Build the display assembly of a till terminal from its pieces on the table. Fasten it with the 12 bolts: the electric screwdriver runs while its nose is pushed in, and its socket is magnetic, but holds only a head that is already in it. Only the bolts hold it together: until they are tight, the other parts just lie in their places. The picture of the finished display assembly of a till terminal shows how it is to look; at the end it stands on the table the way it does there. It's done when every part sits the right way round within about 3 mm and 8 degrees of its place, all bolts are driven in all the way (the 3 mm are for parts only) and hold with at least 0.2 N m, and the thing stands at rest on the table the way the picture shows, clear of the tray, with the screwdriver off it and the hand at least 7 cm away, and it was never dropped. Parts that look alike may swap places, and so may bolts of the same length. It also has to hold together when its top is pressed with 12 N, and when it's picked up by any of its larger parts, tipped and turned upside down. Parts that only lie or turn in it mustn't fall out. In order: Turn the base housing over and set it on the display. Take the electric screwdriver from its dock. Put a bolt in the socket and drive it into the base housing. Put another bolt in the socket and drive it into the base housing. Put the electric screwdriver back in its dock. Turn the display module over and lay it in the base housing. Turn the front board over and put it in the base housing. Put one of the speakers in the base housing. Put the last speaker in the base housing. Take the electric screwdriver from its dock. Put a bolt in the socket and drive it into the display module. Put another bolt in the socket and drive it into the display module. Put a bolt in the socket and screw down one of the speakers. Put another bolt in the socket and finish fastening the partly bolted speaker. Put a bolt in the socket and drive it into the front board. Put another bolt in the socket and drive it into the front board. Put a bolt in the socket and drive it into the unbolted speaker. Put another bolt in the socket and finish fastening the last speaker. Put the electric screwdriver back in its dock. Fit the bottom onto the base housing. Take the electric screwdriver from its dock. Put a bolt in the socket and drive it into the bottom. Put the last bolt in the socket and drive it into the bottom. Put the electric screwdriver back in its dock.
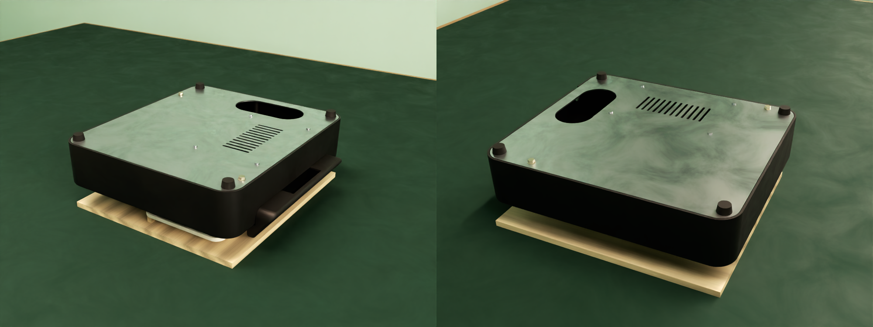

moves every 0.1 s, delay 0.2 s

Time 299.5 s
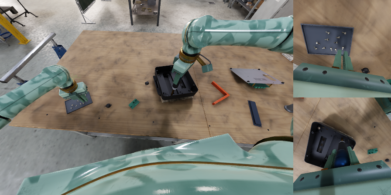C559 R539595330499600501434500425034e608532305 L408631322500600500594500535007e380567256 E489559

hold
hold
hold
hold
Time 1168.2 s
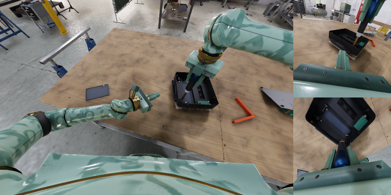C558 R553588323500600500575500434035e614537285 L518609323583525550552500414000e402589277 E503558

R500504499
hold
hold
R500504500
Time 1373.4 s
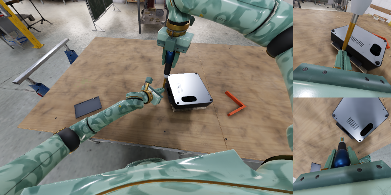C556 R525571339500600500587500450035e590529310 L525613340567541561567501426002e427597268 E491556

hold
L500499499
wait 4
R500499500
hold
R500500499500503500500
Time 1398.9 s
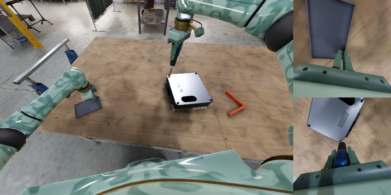C556 R537577365501600499431500428035e586525312 L418631337493599515460483590006e392580263 E491556

L501498495
L502499493
L502500494
L501503496
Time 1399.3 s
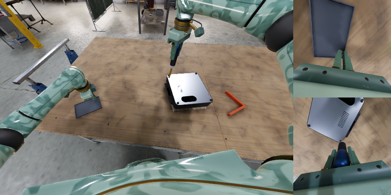C556 R537577365501600499431500428035e586525312 L418629336493599516460483590006e391580263 E491556

L500506499
L500505500
hold
hold
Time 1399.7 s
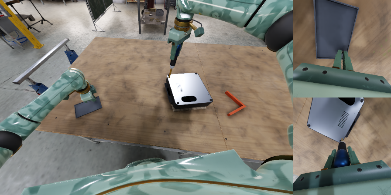C556 R537577365501600499431500428035e586525312 L419631335493599515460483590006e390580262 E491556

hold
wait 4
L500500500500500500504
hold
hold
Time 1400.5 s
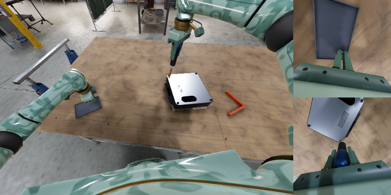C556 R537577365501600499431500428035e586525312 L419631334493599515460483590008e391581261 E491556

hold
hold
L500499500
L501498500500500500503
L501495501498500499500
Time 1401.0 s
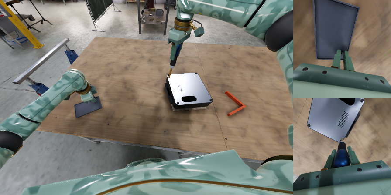C556 R537577365501600499431500428035e586525312 L419631334493599515460483590010e390581261 E491556

L502493502495500498495
L504493502492500496500
L505494502491500496500
L504495502492499497500
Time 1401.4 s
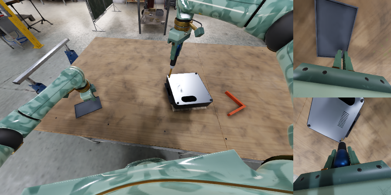C556 R537577365501600499431500428035e586525312 L419629335495599511460488591007e391579263 E491556

L503496501494499497500
hold
hold
hold
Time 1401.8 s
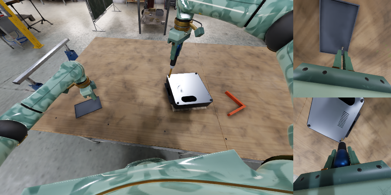C556 R537577365501600499431500428035e586525312 L421627335500600500459500591007e393577268 E491556

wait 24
L500501501
L500503501
L500505500
L500506500
L501506501
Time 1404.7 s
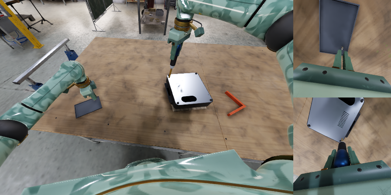C556 R537577365501600499431500428035e586525312 L421628335500600500459500591007e394577268 E491556

L501506501
L501506501
L500505501
L500505500
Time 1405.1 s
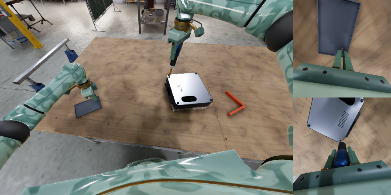C556 R537577365501600499431500428035e586525312 L421630335500600500459500591007e394578268 E491556

hold
L500501500
hold
hold
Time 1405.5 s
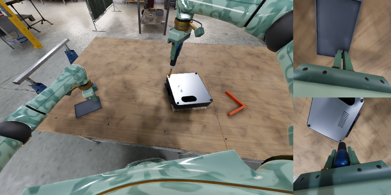C556 R537577365501600499431500428035e586525312 L421632336500600500459500591007e395579268 E491556

hold
hold
hold
hold
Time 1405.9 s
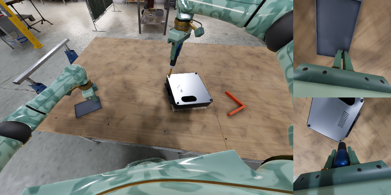C556 R537577365501600499431500428035e586525312 L421632336500600500459500591007e395579268 E491556

L500501500500500500497
hold
hold
L500501500500500500504
hold
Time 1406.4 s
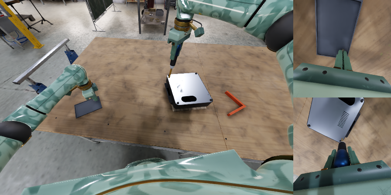C555 R537577365500600499431500428035e586525312 L421632336500600500459500591002e395579268 E491556

hold
L500501500
hold
hold
hold
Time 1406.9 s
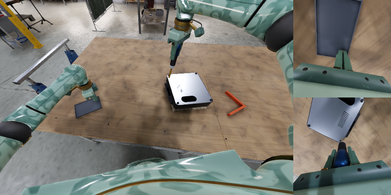C556 R537577365500600499431500428035e586525312 L421632336500600501459500591003e395579268 E491556

hold
hold
hold
hold
hold
hold
hold
hold
L500501500500500500495
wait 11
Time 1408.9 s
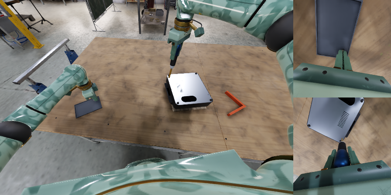C555 R537577365500600499431500428035e586525312 L421632336500600500459500591002e395579268 E491556

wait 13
L500500500
L500497500
L500491500500501500500
R501506499 L502482500500502500500
L506476500501505499500
L517474500503513497500
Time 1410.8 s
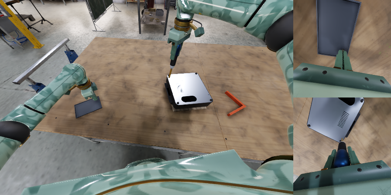C556 R537577365501600499431500428035e586525312 L421630335500600501460499592002e394578268 E491556

L530476499505521495500
L543481498507530493500e507507501
L552488498509536492500
L556492499512539492500
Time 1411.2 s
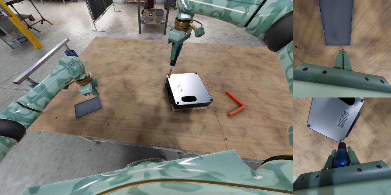C556 R537577365500600500431500428035e586525312 L430619335506600506482495598002e393576269 E491556

L557493499514539492500
L557494498515539493500
L556493496517539494500
L555493495519538495500e523520497
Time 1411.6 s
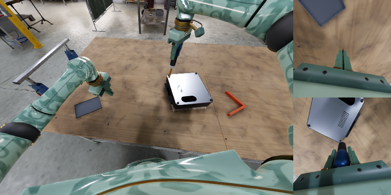C556 R537577365500600500431500428035e586525312 L454616334523596515536477590002e399582269 E491556

L555492496521537496500
L556490498523536497500
L556489499524535498500
L556490499526533499500e529514500
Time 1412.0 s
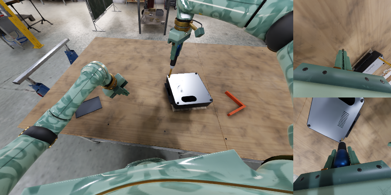C556 R537577365500600500431500428035e586525312 L477612332540588524574453548002e409589269 E491556

L555492500527532500500
L555492499529532501500
L555491498530531501500
L555492497531529502500e525507499
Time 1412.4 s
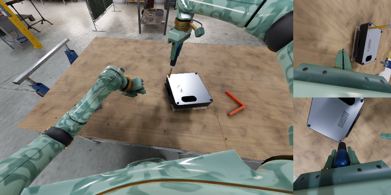C556 R537577365500600500431500428035e586525312 L501608332555577532583446488002e421594270 E491556

L555492496532527502500
L554492496533525503500
L551493498532523503500
L546498501527519503500
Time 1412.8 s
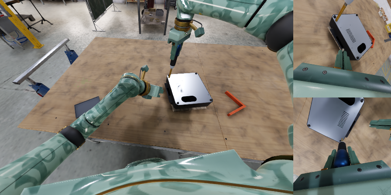C556 R537577365500600500431500428035e586525312 L524605331568563538568467434002e431597270 E491556

L538505503521514502500e512490512
L526512504513508501500e504488513
L514516504506504500500e500490510
L506514502e498494507
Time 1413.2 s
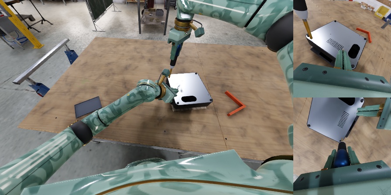C556 R537577365500600500431500428035e586525312 L543605331575551541549498413002e439594274 E491556

L501510501
hold
L499502501
hold
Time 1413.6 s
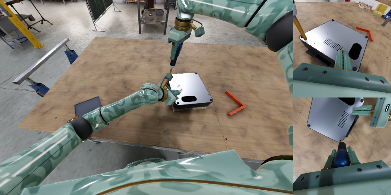C556 R537577365500600500431500428035e586524312 L545609331576550541547500412002e439591277 E491556

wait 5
L500501500
L500504500
L500506500
L500505500
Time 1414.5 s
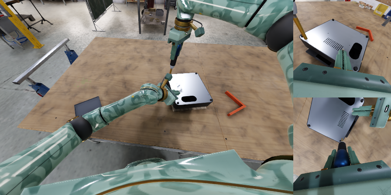C556 R537577365500600500431500428035e586525312 L545609332576550541547500412002e439591277 E491556

L500504500
L500505500
hold
L500504500
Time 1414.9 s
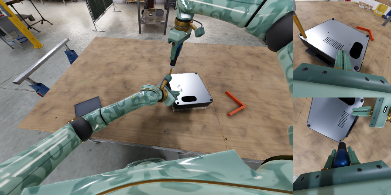C555 R537577365500600500431500428035e586525312 L545611332577549541547500412002e439592277 E491556

hold
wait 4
Le489475521
hold
L499504501
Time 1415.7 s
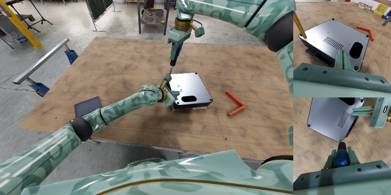C555 R537577365500600500431500428035e586525312 L545611332577549541547500412002e439592276 E491556

hold
hold
hold
hold
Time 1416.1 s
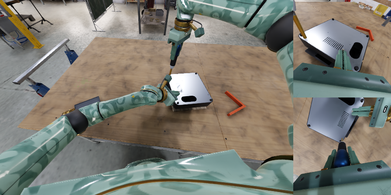C555 R537577365500600500431500428035e586525312 L545611332577549541547500412002e436586282 E491556

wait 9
R501505499
R501503499
R501499500
R501495500
R500490498
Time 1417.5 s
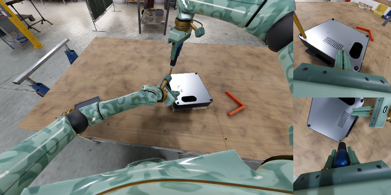C556 R538576365500600500431500428035e586525312 L545611332577549541547500412002e436586282 E491556

R497483492 L499504500
R492478484 L498501499
R486479475 L496495498
R481481467 L493488497500499500500
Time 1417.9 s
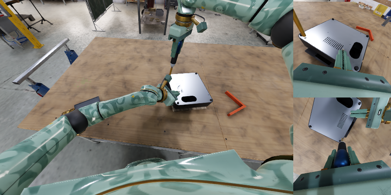C556 R537571363500600499430500428035e586522311 L545611331577549541547500412002e436586282 E491556

R478484460 L486483498502497498500
R479489459 L478487500504494495500
R483497468 L468499505506491491500
R488504479 L464511510508489489500
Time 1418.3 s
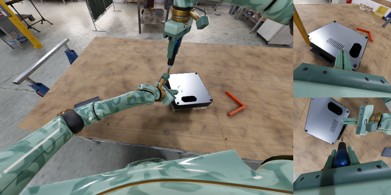C556 R529564348501600500431500428035e588515308 L541606331576548544550501413002e432586281 E491556

R493509490 L466517514509488489500e488534457
R497509497 L474517515508489490500
R499505499 L486513514505492493500
R500501500 L496508511503495496500
